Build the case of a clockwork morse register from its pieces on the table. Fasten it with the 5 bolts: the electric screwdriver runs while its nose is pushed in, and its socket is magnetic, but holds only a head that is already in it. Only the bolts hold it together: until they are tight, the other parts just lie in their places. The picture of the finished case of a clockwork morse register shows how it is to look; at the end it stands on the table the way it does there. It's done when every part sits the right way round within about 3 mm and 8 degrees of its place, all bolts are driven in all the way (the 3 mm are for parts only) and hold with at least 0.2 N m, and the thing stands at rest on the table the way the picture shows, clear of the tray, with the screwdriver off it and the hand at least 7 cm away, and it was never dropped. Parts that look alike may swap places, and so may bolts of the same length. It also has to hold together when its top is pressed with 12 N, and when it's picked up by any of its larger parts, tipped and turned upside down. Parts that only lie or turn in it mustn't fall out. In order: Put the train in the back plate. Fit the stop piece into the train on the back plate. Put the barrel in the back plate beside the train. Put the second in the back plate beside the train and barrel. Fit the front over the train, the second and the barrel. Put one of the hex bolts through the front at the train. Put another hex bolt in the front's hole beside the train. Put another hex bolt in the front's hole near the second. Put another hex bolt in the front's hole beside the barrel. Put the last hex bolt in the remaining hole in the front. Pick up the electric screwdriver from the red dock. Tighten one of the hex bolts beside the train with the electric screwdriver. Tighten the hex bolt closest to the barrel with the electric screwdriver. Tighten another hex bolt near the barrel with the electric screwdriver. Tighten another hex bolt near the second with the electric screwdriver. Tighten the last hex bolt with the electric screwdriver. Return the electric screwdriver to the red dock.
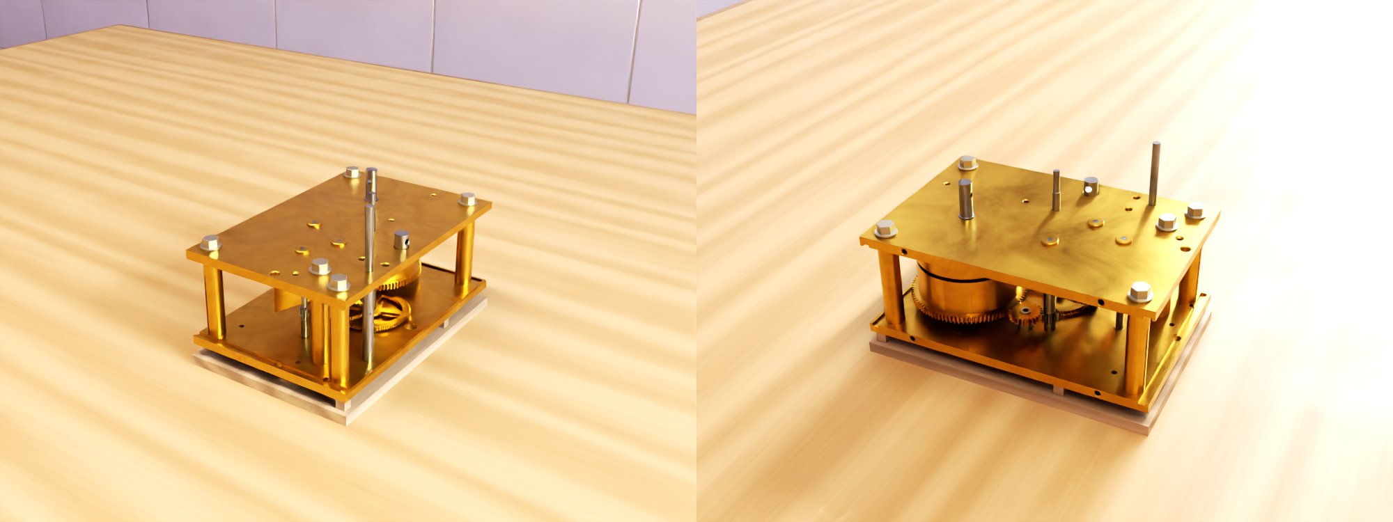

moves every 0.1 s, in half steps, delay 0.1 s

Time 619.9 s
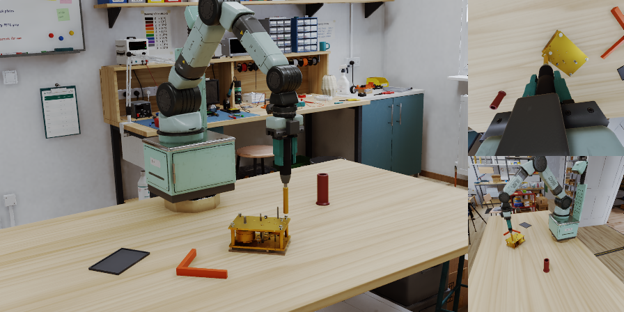C513 R533600640500600500415500447033e491492690

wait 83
R500502500
R500508502
R500510502
R500510502
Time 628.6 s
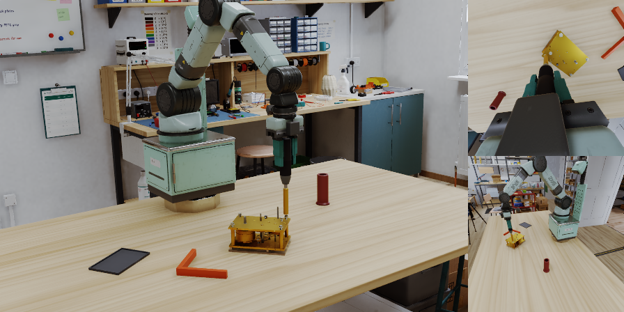C513 R533601641500600500415500447033e491493690

R500510500
R500512500
R500512500
R500512500
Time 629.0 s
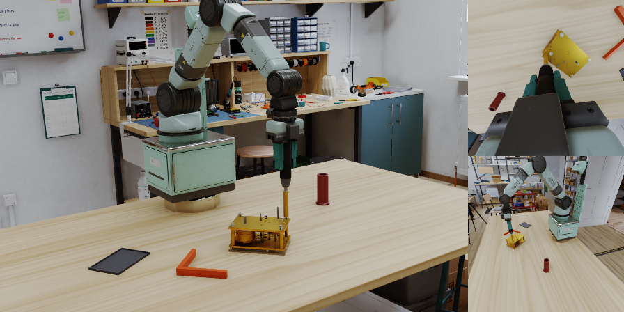C513 R533603641500600500415500447033e492493689

hold
hold
R500508500
R500510500
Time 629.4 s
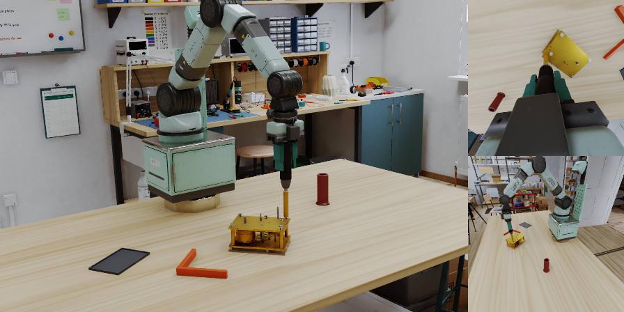C513 R533604641499600500415500447033e492494689

hold
R498510500
hold
R500510500
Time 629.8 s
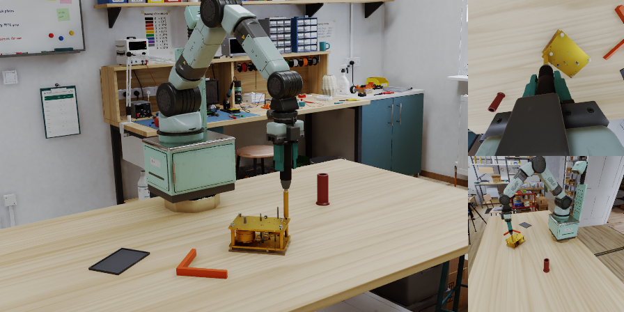C513 R533604641500600500416500446033e492494689

R500510500
hold
hold
hold
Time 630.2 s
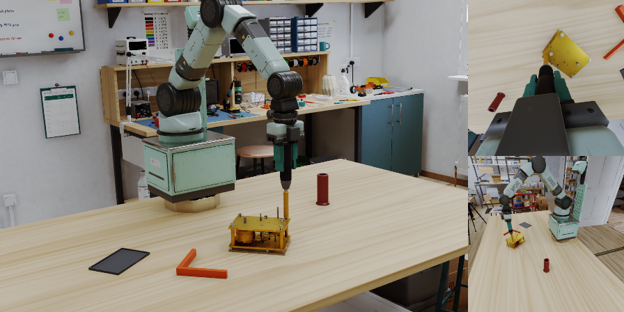C513 R533604641499600500416500447033e492494689

R498510500
hold
R500510500
R500510500
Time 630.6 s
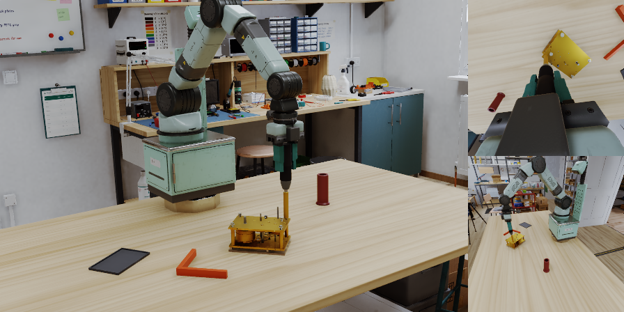C513 R533604641500600500416500447033e492494689

hold
hold
R498510500
hold
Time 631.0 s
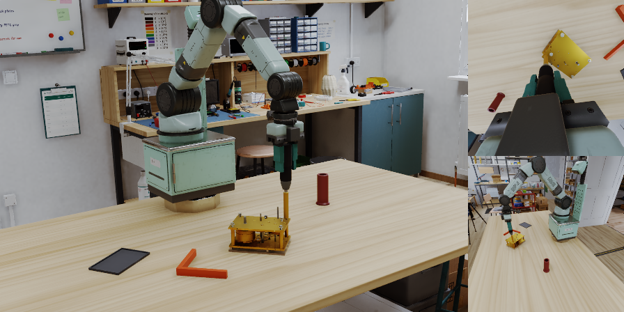C513 R533605641499600500416500447033e492494689

R500510500
R500510500
hold
hold
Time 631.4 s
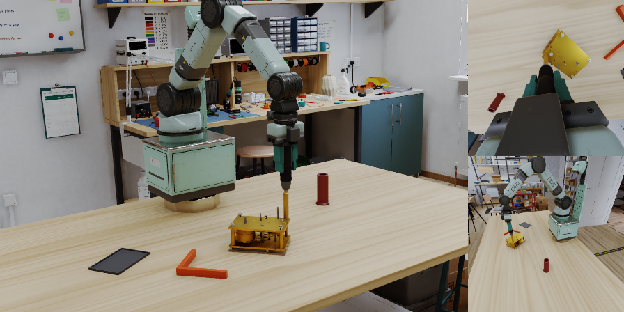C513 R533605641499600500416500446033e492494689

hold
R498510500
hold
hold
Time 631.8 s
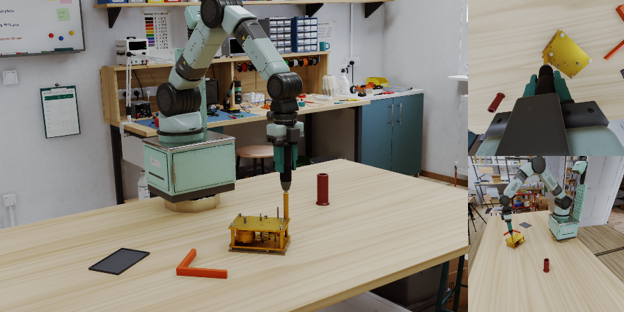C513 R533605641500600500416500446033e492494689

R500510500
hold
hold
hold
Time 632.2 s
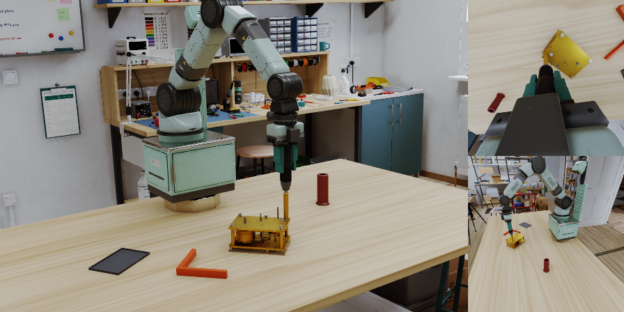C513 R533605641499600500416500446033e492495688

R498510500
hold
hold
R500510500
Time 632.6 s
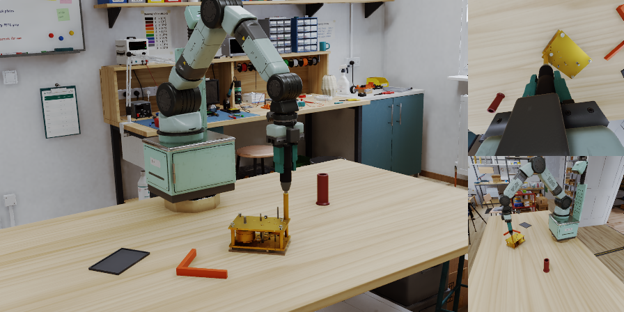C513 R533605641500600500416500447033e492495688

hold
hold
hold
hold
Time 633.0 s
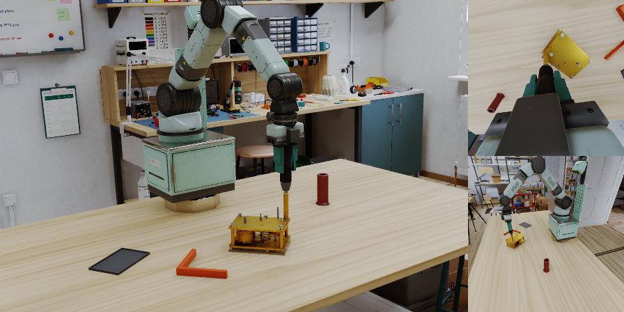C513 R533605641500600500416500446033e492495688

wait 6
R500504500
R498496500
R498482500
R498466500
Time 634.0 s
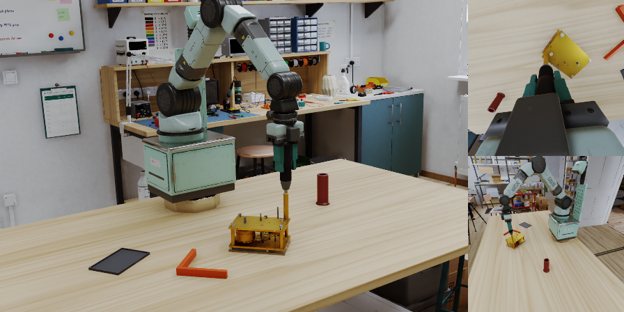C513 R533604641500600500416500447033e492494689

R490452497
R475446492
R453460486
R432480480
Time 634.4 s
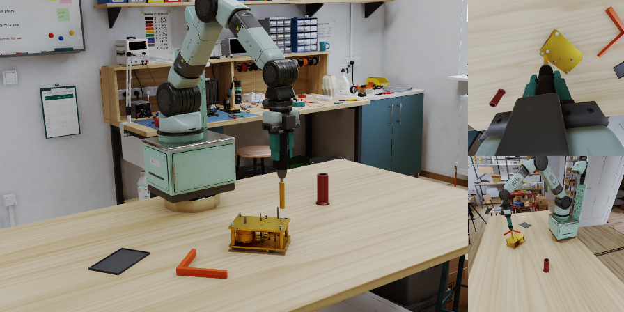C513 R529595640500600500416500446033e488490692

R422494476
R415498473
R420498475
R418498475
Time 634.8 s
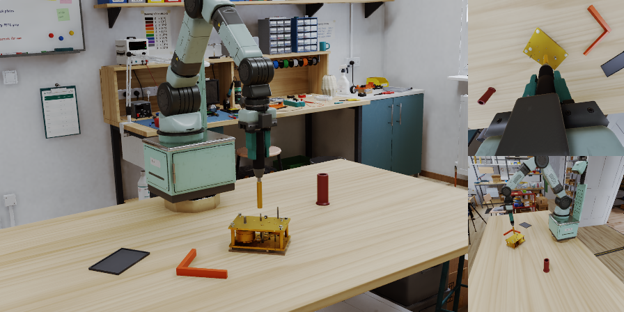C513 R512594635500600500415500447033e480487692

R424498476
R434502479
R455510486
R477522492
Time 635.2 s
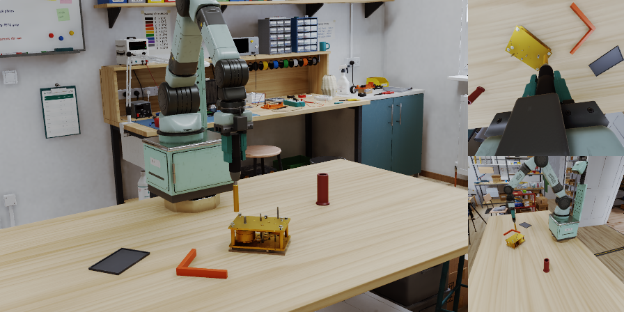C513 R497594630500600500415500447033e473485690

R494528497
R498524500
R500514500
R500504500
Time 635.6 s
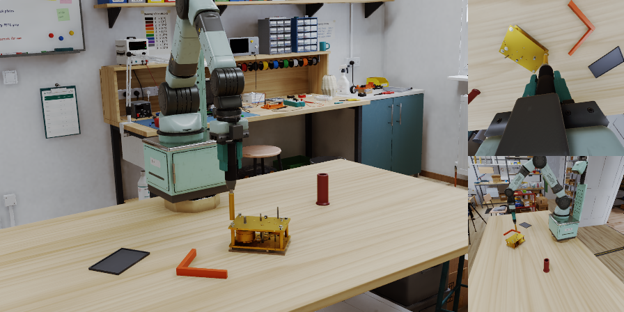C513 R495600629500600500415500447033e473487687

hold
R500498500
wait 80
R500502500
R500508500
R500510500
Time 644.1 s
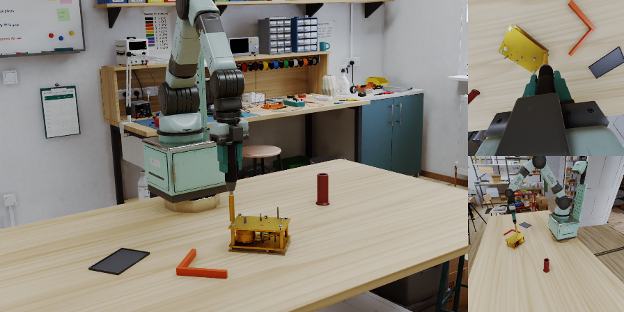C513 R495601629500600500415500447033e473488687

R500510500
R500510500
R500510500
R500510500
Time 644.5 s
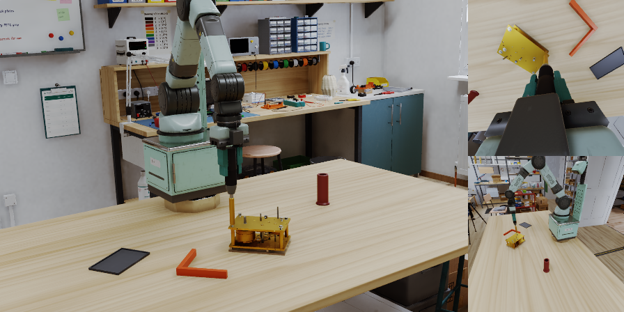C513 R495603629500600500415500447033e474489685

R500510500
hold
hold
R500508500
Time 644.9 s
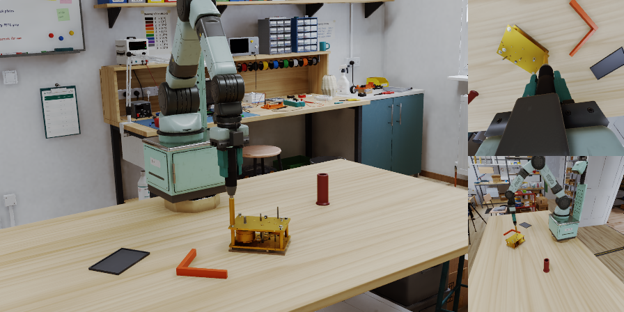C513 R495604629500600501415500447033e474489685

hold
R500508500
R500508500
hold
